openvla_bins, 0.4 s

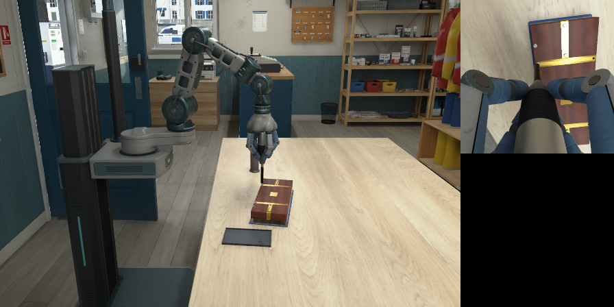R 118 6 1484, 1 97 25, 44 22 -87, 23, tips 0 -26 155, 28 0 156, 0 16 156, -15 0 156. Base. Camera 1374, -1 -95 -30

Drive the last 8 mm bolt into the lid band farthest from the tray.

128 120 123 128 131 129 13 128 127 128 128 128 128 128 128 127 128 128 128 128 128 128
